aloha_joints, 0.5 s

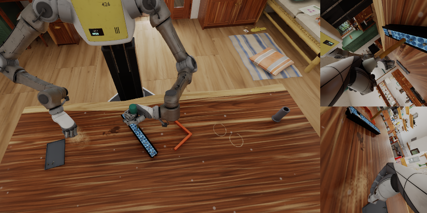R joints 20 60 -60 122 8 -50 21, 526 -263 43, 31 -30 -90, 63 78 -4, 0, tips 19 45 122, 20 57 123, 7 48 72, -11 45 64. L joints 19 32 -17 103 117 -67 -159, 567 57 188, 55 -84 -3, 84 55 3, 0, tips 22 -64 116, 22 -41 73, 6 -40 73, -10 -37 66. Torso joints 765. Base. Camera 954 203 869, -56 4 -83, 11 99 -2
[0.334, 0.553, -0.305, 1.799, 2.043, -1.173, -2.772, 0.00, 0.022, -0.064, 0.116, 0.022, -0.041, 0.073, 0.006, -0.040, 0.073, -0.010, -0.037, 0.066, 0.341, 1.055, -1.056, 2.130, 0.140, -0.866, 0.374, 0.00, 0.019, 0.045, 0.122, 0.020, 0.057, 0.123, 0.007, 0.048, 0.072, -0.011, 0.045, 0.064, 0.765, 0.000, 0.000, 0.000]

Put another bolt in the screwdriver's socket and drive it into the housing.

[0.336, 0.556, -0.307, 1.802, 2.040, -1.171, -2.764, 0.00, 0.024, -0.071, 0.111, 0.022, -0.047, 0.061, 0.005, -0.050, 0.064, -0.011, -0.044, 0.059, 0.289, 0.995, -1.082, 2.157, -0.109, -0.905, 0.325, 0.00, 0.019, 0.048, 0.120, 0.020, 0.055, 0.122, 0.007, 0.047, 0.072, -0.011, 0.045, 0.063, 0.765, 0.000, 0.000, 0.000]
